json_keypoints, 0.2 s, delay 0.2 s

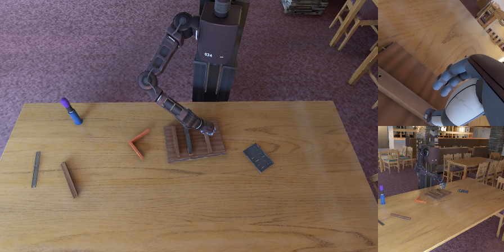R 362 32 67, -1 4 -100, -35 94 4, 27, tips 13 19 104, 20 59 105, 5 59 106, -8 34 55, -18 33 50. Base. Camera 1021 51 1180, -52 -10 -85, -21 98 2
{"arm": {"points": [363.5, 27.1, 186.7, 370.2, 10.0, 65.8, 353.7, 54.3, 67.9], "thumb": [12.9, 19.2, 104.3], "index": [20.3, 59.1, 105.0], "middle": [4.8, 59.1, 105.8], "ring": [-8.2, 33.7, 55.2], "little": [-18.0, 32.9, 50.0]}, "base": [0.0, 0.0, 0.000]}

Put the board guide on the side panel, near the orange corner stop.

{"arm": {"points": [363.8, 26.8, 193.0, 373.2, 1.8, 71.7, 350.8, 62.0, 74.6], "thumb": [12.8, 11.1, 104.3], "index": [20.3, 68.0, 105.0], "middle": [4.8, 68.1, 104.8], "ring": [-8.2, 33.7, 55.5], "little": [-18.0, 32.9, 49.6]}, "base": [0.0, -0.1, 0.000]}
